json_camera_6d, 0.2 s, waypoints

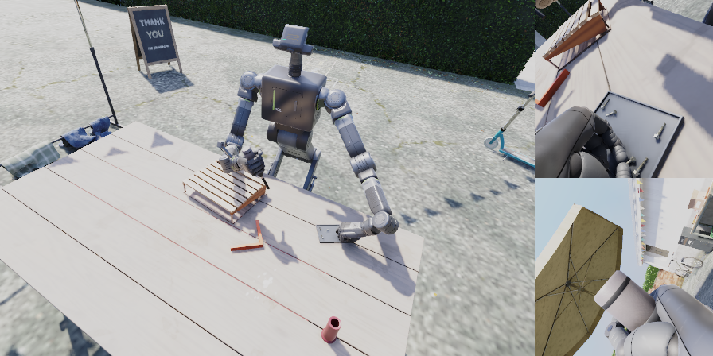R -1 -92 1065, 89 -38 -24, 1 55 -84, 0, tips 37 65 102, 20 35 72, 5 33 72, -9 29 68, -21 28 67. L 328 265 1185, -9 75 66, 89 36 -28, 0, tips 17 -39 105, 19 -53 107, 7 -45 63, -10 -43 56, -22 -42 51. Base. Camera 948, 5 -76 -65
{"right": {"position": [-0.001, -0.092, 1.065], "rotation": [-0.454, -0.743, -0.492, 0.009, 0.548, -0.836], "gripper": 0.000, "thumb": [0.037, 0.065, 0.102], "index": [0.020, 0.035, 0.072], "middle": [0.005, 0.033, 0.072], "ring": [-0.009, 0.029, 0.068], "little": [-0.021, 0.028, 0.067]}, "left": {"position": [0.328, 0.265, 1.185], "rotation": [0.447, -0.560, 0.697, 0.890, 0.358, -0.283], "gripper": 0.000, "thumb": [0.017, -0.039, 0.105], "index": [0.019, -0.053, 0.107], "middle": [0.007, -0.045, 0.063], "ring": [-0.010, -0.043, 0.056], "little": [-0.022, -0.042, 0.051]}, "base": [0.000, 0.000, 0.000]}

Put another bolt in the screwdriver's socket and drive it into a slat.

{"right": {"position": [-0.001, -0.092, 1.064], "rotation": [-0.450, -0.745, -0.493, 0.010, 0.548, -0.837], "gripper": 0.000, "thumb": [0.034, 0.071, 0.098], "index": [0.022, 0.045, 0.054], "middle": [0.005, 0.042, 0.057], "ring": [-0.010, 0.043, 0.051], "little": [-0.022, 0.039, 0.047]}, "left": {"position": [0.328, 0.261, 1.183], "rotation": [0.448, -0.562, 0.696, 0.889, 0.361, -0.281], "gripper": 0.000, "thumb": [0.019, -0.043, 0.103], "index": [0.020, -0.049, 0.104], "middle": [0.007, -0.045, 0.063], "ring": [-0.010, -0.043, 0.056], "little": [-0.021, -0.042, 0.051]}, "base": [0.000, 0.000, 0.000]}
